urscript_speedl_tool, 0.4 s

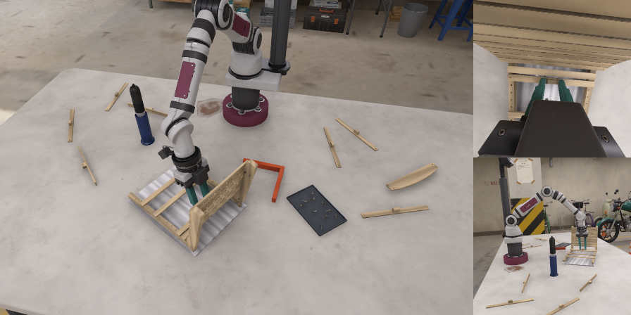R -94 710 538, 17 98 -14, -64 0 -77, 26. Camera 765, 0 70 71, 100 1 0

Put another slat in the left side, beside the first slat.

speedl(in_tool([-0.109, 0.026, -0.100, -0.01, -0.01, 0.49]), a=5)
rq_move(172)
